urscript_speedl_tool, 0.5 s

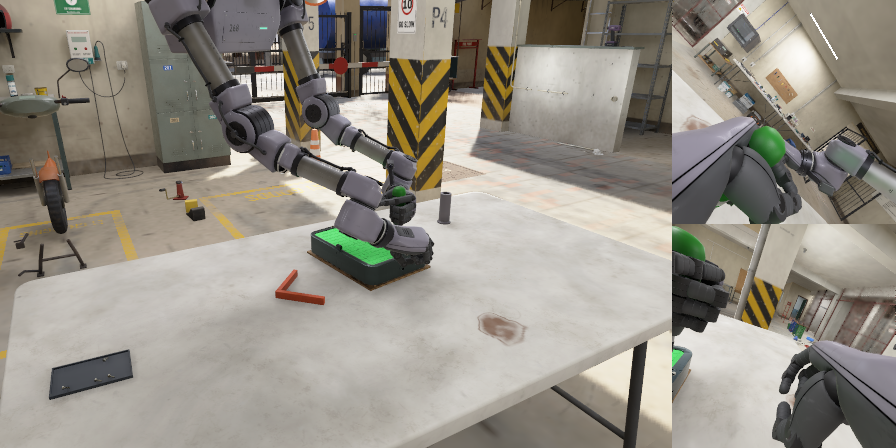R 189 508 1047, 29 91 31, 94 -33 9, 1, tips 15 35 109, 22 59 110, 5 44 74, -11 40 66, -27 38 60. L 120 407 1152, -67 1 -74, -74 1 67, 0, tips 15 -22 123, 19 -28 115, 5 -43 76, -11 -39 75, -26 -36 73. Base. Camera 641, 0 37 93, 100 1 0

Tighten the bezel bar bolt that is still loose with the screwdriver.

speedl(in_tool([0.000, 0.000, 0.000, 0.00, 0.00, 0.00]), a=5) # right
rq_move(251) # right
set_thumb([0.000, 0.000, 0.000]) # right
set_index([0.000, 0.000, 0.000]) # right
set_middle([0.000, 0.000, 0.000]) # right
set_ring([0.000, 0.000, 0.000]) # right
set_little([0.000, 0.000, 0.000]) # right
speedl(in_tool([-0.002, 0.000, 0.000, 0.00, 0.00, 0.00]), a=5) # left
rq_move(255) # left
set_thumb([0.000, 0.000, 0.000]) # left
set_index([0.000, 0.000, 0.000]) # left
set_middle([0.000, 0.000, 0.000]) # left
set_ring([0.000, 0.000, 0.000]) # left
set_little([0.000, 0.000, 0.000]) # left
set_base([0.000, 0.000, 0.000])
